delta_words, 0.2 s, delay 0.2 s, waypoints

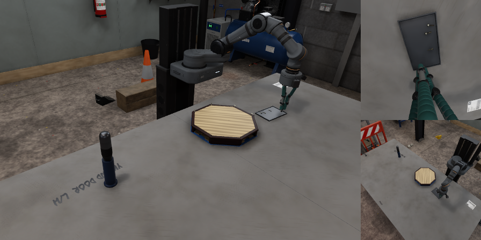R 574 681 1288, 0 100 0, -91 0 42, 5. Base. Camera 715, 2 52 85, 100 -4 0

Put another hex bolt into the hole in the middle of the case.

R left 10 up 35 near 5 tipaway 0 open 1 B500500500
